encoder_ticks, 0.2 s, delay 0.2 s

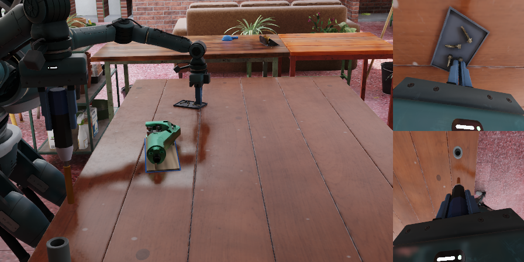R joints 143 69 -121 43 -93 115 -131, 356 -673 298, 0 0 -100, -99 -17 0, 31. L joints 95 43 -115 54 106 -75 -4, 579 405 15, 0 0 -100, 22 98 0, 4. Torso joints 271. Base. Camera 631 -1541 591, -3 94 -34, 100 2 -2
3671,2838,675,2543,989,3358,553,31,3125,2539,743,2667,3251,1196,2002,4,271,0,0,2048

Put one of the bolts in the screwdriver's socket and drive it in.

3680,2847,679,2573,988,3367,576,0,3133,2543,745,2672,3249,1188,2006,0,271,0,0,2048
